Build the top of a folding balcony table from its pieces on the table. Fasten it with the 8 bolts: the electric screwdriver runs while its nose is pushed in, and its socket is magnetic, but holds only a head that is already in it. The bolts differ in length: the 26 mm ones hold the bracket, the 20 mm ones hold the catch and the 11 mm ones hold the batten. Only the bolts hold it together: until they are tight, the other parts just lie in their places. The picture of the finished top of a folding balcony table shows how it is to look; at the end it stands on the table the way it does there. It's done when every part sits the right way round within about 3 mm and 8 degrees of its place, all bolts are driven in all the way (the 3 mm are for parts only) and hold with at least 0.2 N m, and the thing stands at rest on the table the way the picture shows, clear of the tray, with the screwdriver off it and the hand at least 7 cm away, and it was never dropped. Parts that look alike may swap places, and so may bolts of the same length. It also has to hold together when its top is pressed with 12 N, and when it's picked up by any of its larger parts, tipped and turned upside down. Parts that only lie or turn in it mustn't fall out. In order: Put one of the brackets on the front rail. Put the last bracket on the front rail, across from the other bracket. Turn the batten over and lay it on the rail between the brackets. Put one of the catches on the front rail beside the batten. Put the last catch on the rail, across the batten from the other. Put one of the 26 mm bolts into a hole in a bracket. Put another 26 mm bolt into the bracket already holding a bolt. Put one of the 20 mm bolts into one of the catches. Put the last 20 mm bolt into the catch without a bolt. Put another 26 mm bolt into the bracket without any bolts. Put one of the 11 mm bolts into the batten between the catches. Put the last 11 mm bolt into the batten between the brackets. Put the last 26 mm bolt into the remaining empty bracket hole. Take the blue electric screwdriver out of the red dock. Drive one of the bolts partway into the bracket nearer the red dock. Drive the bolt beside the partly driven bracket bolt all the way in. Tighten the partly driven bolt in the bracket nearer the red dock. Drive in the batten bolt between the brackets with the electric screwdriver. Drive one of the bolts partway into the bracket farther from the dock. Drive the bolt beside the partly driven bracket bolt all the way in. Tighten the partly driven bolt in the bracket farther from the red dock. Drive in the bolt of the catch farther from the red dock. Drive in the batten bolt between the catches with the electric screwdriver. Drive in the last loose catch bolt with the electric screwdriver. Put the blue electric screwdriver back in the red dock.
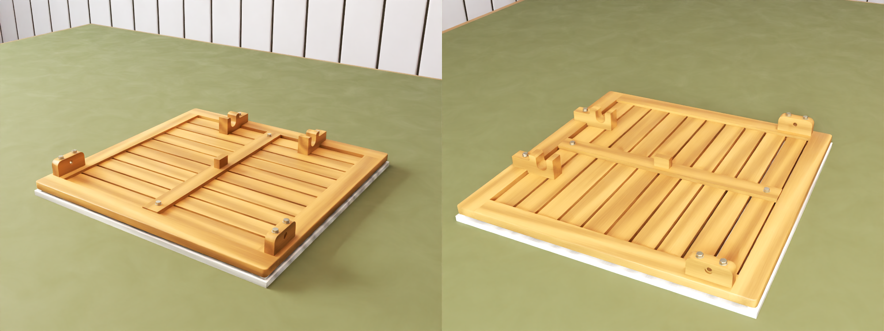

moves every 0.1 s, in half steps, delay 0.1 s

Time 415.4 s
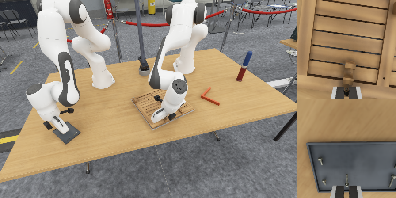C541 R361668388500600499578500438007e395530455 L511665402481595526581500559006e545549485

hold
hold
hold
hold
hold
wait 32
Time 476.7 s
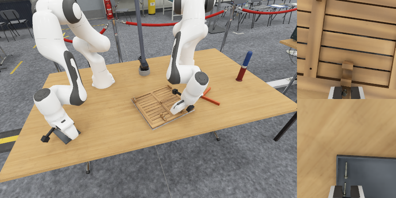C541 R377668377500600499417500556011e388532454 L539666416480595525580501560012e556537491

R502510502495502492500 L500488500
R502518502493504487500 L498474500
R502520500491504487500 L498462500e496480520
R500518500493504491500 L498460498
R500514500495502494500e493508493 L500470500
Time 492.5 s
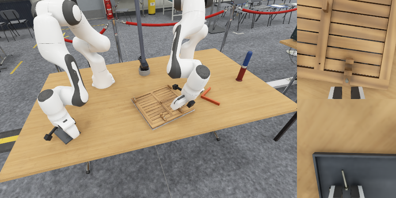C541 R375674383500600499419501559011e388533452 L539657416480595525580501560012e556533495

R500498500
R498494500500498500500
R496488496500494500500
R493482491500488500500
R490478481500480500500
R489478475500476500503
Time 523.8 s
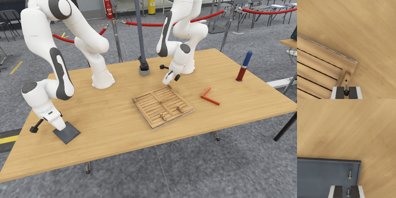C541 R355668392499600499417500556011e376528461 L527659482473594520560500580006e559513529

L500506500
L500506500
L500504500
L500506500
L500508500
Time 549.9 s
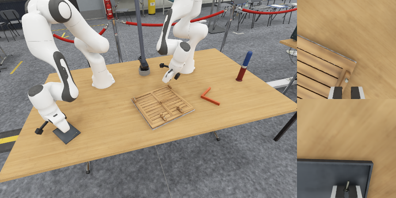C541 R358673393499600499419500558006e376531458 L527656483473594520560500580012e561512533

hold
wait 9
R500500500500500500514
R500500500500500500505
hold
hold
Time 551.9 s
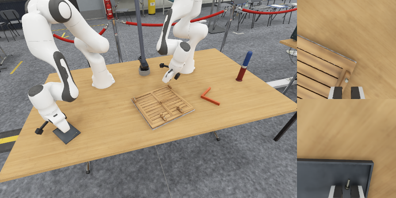C541 R358673393499600499419500559011e376531458 L527656483473594520560500580012e561512533

R484478485500532500503
R484482485500532500500
R489486491500524500500
R495494494500514500496
R498498498500506500500
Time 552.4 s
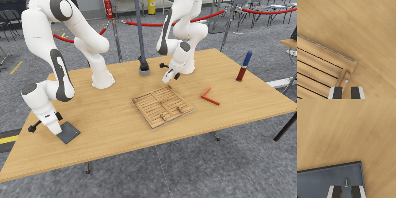C541 R355668390499600499435500576014e377529459 L527656483473594520560500580012e561512533

hold
hold
R500500500
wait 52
R500502500
R500506502500498500500
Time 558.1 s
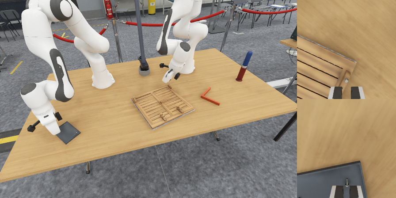C541 R355668390499600499437500578008e377529459 L527656483473594520560500580012e561512533

R500512502500496500500
R500518502500494500500
R502522502500494500500
R502518502
R500514500
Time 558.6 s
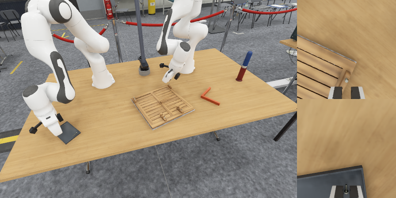C541 R355672390499600500434500575008e376531457 L527656483473594520560500580012e561512533

R500508500
R500506500
hold
hold
R500500498
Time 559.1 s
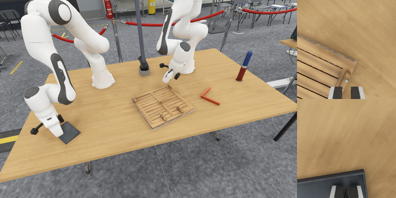C541 R355674390499600500434500575008e376532456 L527656483473594520560500580012e561512533

hold
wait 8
R498502500
hold
hold
hold
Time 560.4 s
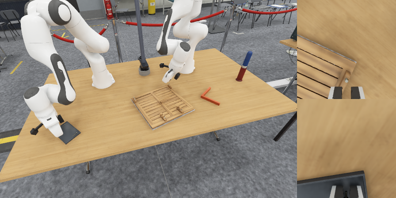C541 R355674390499600499434500575008e376533456 L527656483473594520560500580012e561512533

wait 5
R500500502500500500492
hold
R500500500
hold
hold
hold
hold
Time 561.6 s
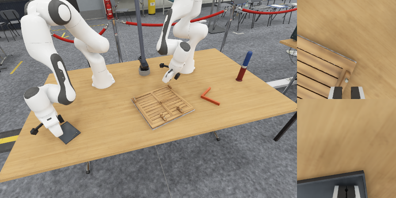C541 R355674390499600499434500575002e376533456 L527656483473594520560500580012e561512533

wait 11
R502494500 L495498492500498502500
R506486501 L488494479502494504500
R514472503 L480490460503490510500
R524456504 L472484441503486514500
R541450506502502496500 L464478423506482518500
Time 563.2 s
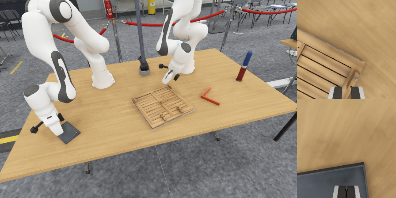C541 R357670391499600499434500575002e377531458 L524654477468592520556501583012e561513531

R557456510503506492500 L457474410506478520500
R576470515505510487500 L454474404506476521500
R592480517506514483500 L454472406506476521500
R599486520508514481500 L459472408506478521500
R597488520508514481500 L459474412506478521500
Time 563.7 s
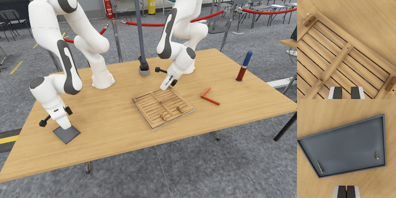C541 R375661394509600502441504581002e383523466 L512648454449584518538504593012e559516520

R594486519508514481500 L459476412506478520500
R599484520508516479500 L457476408506476521500
R602484520508516479500 L454474406504476522500
R600486518506516479500 L452474406506476521500
R598488516506516481500 L453474410506478521500
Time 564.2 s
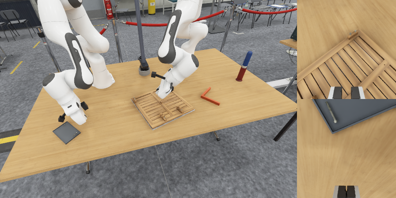C541 R401657399526596506454507589002e388520470 L501641430432573510518503598012e558522508

R600488518508516479500 L453480416504478520500
R602488520508514479500 L453492434502482516500
R601488520506514479500e527496505 L452508461501490510500
R599488520506516481500 L460518484501494506500
R599486520508516481500 L470518497
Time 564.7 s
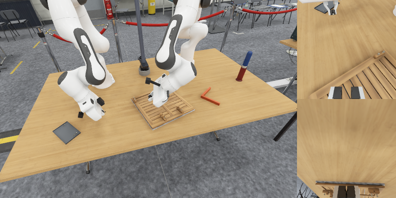C541 R427654404543590506469509595002e394518472 L489639414423563503504500600012e556530498

R598484518508516479500 L482512500
R596486516506514479500 L492506501
R596490518506514481500 L498502500
R600490518508516481500
R602488518508516481500
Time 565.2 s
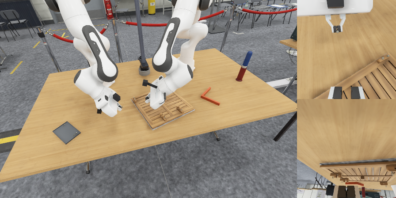C541 R452651408558581504484507599002e399518472 L486641414422563502503500600012e554532496

R598488518506516481500
R594488519506514481500
R592488519506514481500
R578490516504512483500
R553494511503508488500
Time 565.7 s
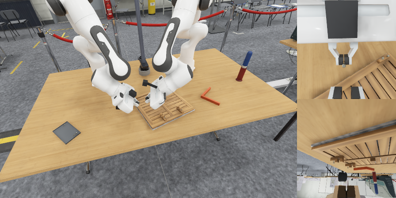C541 R477648413571571499499502600002e403521468 L486641414422563502503500600012e554532496

R529496505503504494500
R510498499502502498500
hold
R498500500
hold
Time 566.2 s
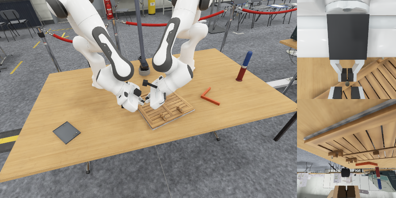C541 R482647414574568498503500600002e404522466 L486641414422563502503500600012e554532496

R500500500
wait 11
L498504500
L494506503
L492510503
L492508503
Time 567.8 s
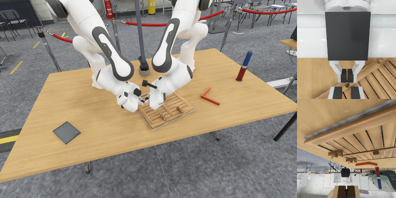C541 R482647414574568498503500600002e404522466 L485642414422563502503500600012e554533496

L494508501
L494504501
L496504500
L496504500
hold
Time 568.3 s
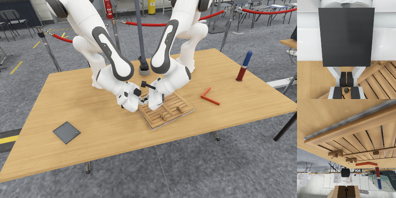C541 R482647414574568498503500600002e404522466 L484644414422563502503500600012e553533495

hold
L502500500500500500488
hold
hold
hold
hold
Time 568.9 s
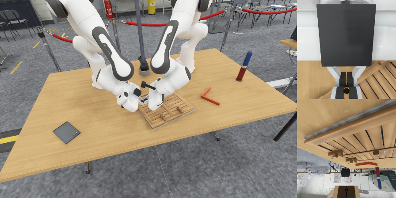C541 R482647414574568498503500600002e404522466 L484644414422563502503500600006e553534495

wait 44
R500500500500500500514
R500500500500500500507
hold
hold
R496498500
R488496501
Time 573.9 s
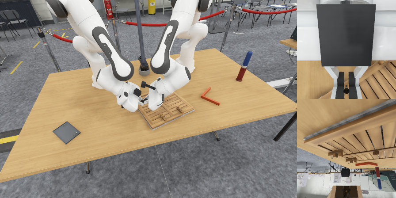C541 R482647414574568498503500600007e404522466 L484644414422563502503500600006e553534495

R472494499498498500500 L506502499500500498500
R451494495496496504500 L518506500501500492500
R429498493495490509500 L538512500500500484500
R413504491493482515500 L562520496499500474500
R400510488492476519504 L580528494499500466500
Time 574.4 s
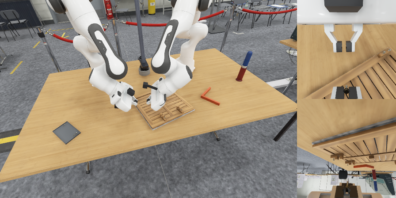C541 R470646413571571500497503600007e402519471 L489646414427569502503500600006e553533495

R400510488490476521500 L588532495498500460500
R400510488490476521500 L592534497500500458500
R396510486488474523500 L596534496500500456500
R394510486488474523500 L592536497498500462500
R400508488488474523500 L574538499499500470500
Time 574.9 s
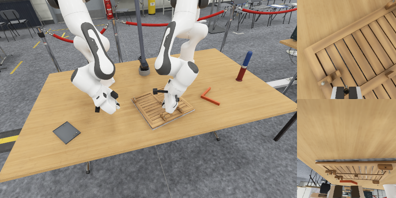C541 R444649410555583507473510596011e399516476 L513654413455589502503499600006e552531497

R400512488490476523500 L552542501500500480500
R396514484488474523500 L532544501
R390516485488474523500 L520540500e490520483
R390514487488474523500 L512530501
R392512489488474523500 L504516500
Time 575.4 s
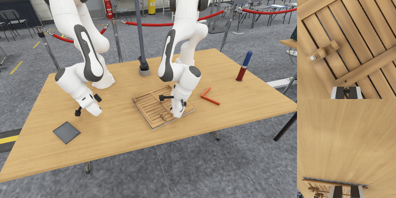C541 R416652407535593509449511585011e395516478 L524665413465594502503500600006e551535494

R396510488488474521500
R394510486488476521500 L500502500
R392512485488476523500
R392512485488474523500
R396512486488476523500
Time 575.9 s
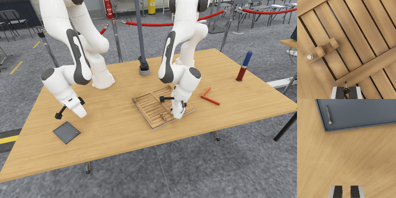C541 R388655404515599506429507570011e389517477 L524666413466594501503500600006e550536493

R404516487490478519500
R412526489492482517500
R427538489493488513500
R445548491e462530460
R461546494498498502500
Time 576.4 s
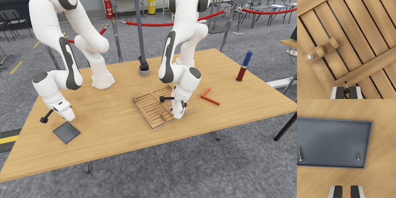C541 R366662401500600500417500556011e382520471 L524666413466594501503500600006e550536493

R474536497
R486520497
hold
R500502500
hold
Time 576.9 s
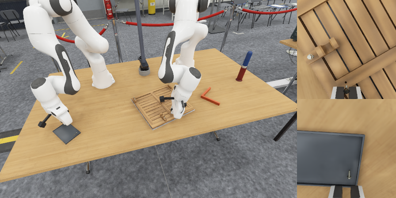C541 R361668401500600499417500556011e376525465 L524666413466594501503500600006e550536493

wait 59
L498502500
L498506498
L498506498
L498506500
L498506500
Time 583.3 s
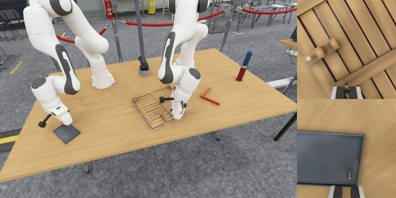C541 R361668401500600499417500556011e377525465 L524667412466594501503500600006e550537493

hold
L500506500
hold
L500506500
L500504500
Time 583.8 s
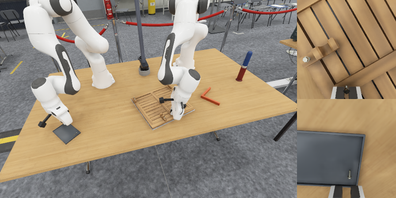C541 R361668401500600499417500556011e377525465 L523668413466594501503500600006e550538492

L500506500
hold
hold
hold
L500500500
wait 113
L500500500500500500514
L500500500500500500506
hold
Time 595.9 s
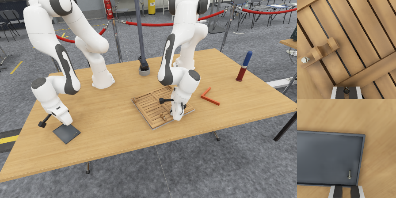C541 R361668401500600499417500556011e377525465 L523669412466594501503500600006e550538492

hold
R500502500500500502500 L500498500
R500506500503502506500 L500494500
R498510500507504509500 L500482500
R494516503509504513500 L500466500
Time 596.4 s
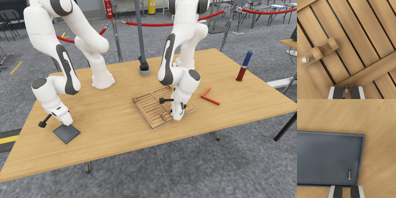C541 R361669401498600500418498557011e377526464 L524669412466594501503500600012e550538492

R494518505509504513500 L500458498
R496516504 L502466500
R498510500502502504500 L502478502
R500506500
R502506500
